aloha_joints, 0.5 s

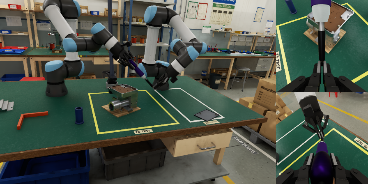R joints 26 -3 123 161 61 -9, 430 33 297, 31 68 -66, 76 -60 -26, 34. L joints -3 7 111 97 56 56, 493 172 182, -26 -58 -77, -91 42 -1, 3. Camera 1445 -292 544, -88 32 -36, 32 95 7
[-0.051, 0.117, 1.936, 1.688, 0.970, 0.969, 0.03, 0.447, -0.056, 2.153, 2.812, 1.073, -0.152, 0.40]

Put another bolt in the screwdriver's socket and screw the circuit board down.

[-0.051, 0.117, 1.934, 1.685, 0.968, 0.969, 0.00, 0.454, -0.032, 2.152, 2.843, 1.076, -0.143, 0.28]
